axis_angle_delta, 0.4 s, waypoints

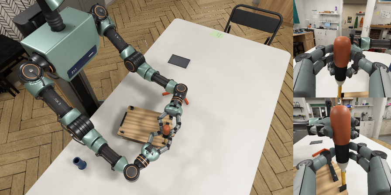R 682 -104 208, 19 98 -1, 98 -19 1, 22, tips 0 -20 145, 12 20 146, -12 19 146. L 682 -95 252, 16 -99 4, -99 -16 1, 27, tips 0 22 144, 12 -23 146, -12 -23 146. Base. Camera 831 -444 1088, -32 46 -83, 86 51 -5

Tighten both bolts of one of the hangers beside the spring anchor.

right position: 0.0 0.0 -0.4; rotation: -0.56 -0.56 0.61 0.6; gripper: 0.7; thumb: 0.0 3.1 -1.6; index: 0.0 -2.6 -1.2; middle: 0.0 -2.7 -1.2
left position: 0.0 0.0 -0.4; rotation: 0.92 0.12 -0.37 0.9; gripper: 1.3; thumb: 0.0 -3.1 -1.6; index: 0.0 2.7 -1.1; middle: 0.0 2.7 -1.1
base: 0.0 0.1 0.0
